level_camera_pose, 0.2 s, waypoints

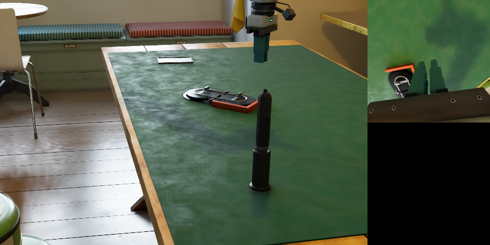R 218 368 1560, 0 100 0, -57 0 -82, 11. Base. Camera 578, 0 34 94, 100 0 0
R555592640500600500443500418011 B500500500

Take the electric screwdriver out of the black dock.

R552584622500600500438500422050
